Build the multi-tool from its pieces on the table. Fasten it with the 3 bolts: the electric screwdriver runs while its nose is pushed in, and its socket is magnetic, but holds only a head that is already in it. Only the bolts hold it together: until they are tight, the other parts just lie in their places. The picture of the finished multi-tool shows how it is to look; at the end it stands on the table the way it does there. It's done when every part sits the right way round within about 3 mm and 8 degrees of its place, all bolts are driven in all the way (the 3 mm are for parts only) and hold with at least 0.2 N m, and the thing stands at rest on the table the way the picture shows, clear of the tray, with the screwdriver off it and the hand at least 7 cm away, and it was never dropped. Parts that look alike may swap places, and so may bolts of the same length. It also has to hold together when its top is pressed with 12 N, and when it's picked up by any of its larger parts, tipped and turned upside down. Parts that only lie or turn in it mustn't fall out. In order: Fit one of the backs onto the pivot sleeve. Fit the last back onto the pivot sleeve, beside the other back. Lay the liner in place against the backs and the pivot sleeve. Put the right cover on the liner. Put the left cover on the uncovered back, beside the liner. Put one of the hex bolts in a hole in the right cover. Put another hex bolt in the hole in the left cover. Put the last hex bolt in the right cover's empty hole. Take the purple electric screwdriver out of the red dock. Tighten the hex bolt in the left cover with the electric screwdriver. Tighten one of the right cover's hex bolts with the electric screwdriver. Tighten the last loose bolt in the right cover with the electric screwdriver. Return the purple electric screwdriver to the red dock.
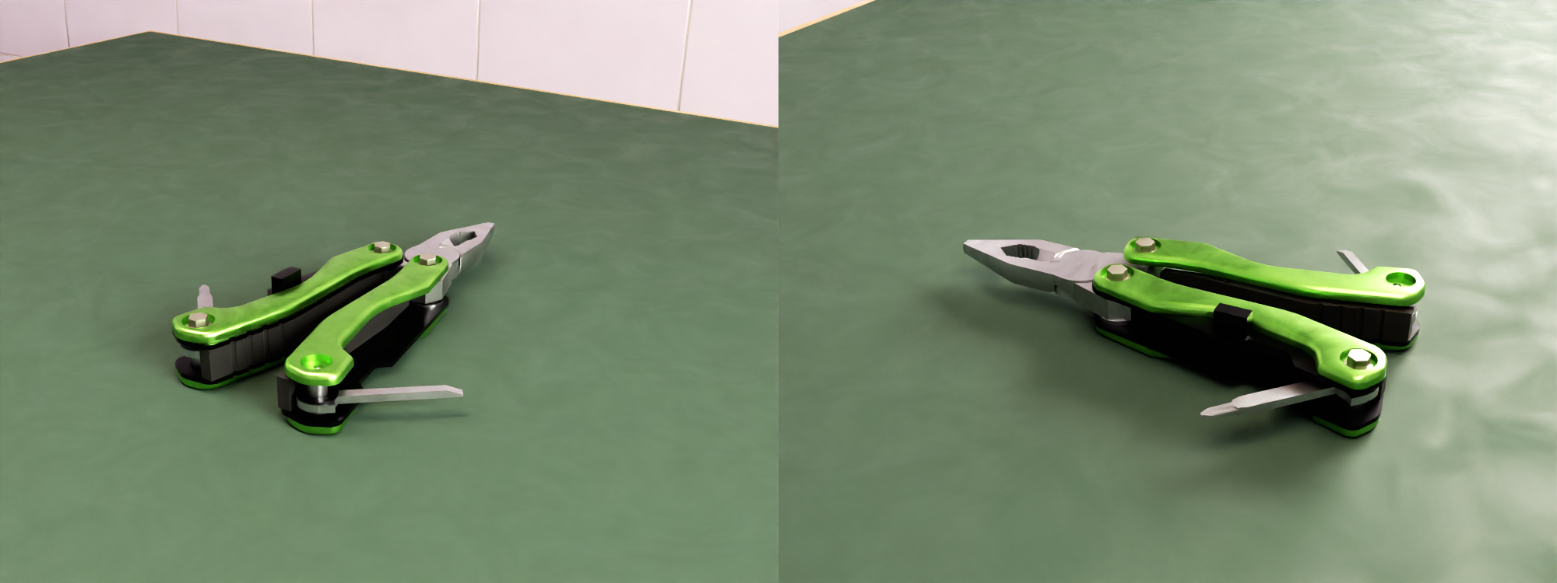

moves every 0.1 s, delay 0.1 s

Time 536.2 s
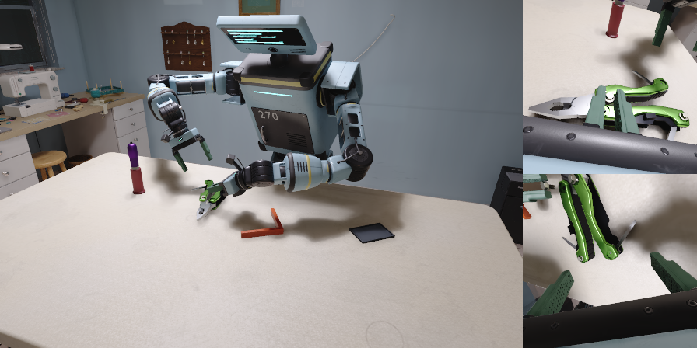C524 R440627553544588482414546519110e389566634 L457634515418543537542501591013e578607510

L500510499
L500507499
L500504500
L500503500
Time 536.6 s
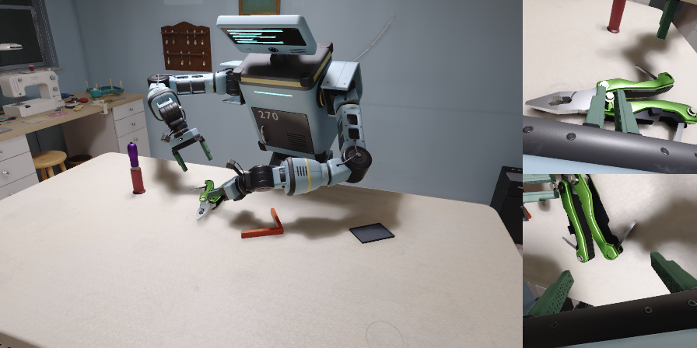C524 R440627553544588482414546519110e389566634 L457638515418543537542501591013e577609511

L500504500
L500505500
L500504501
hold
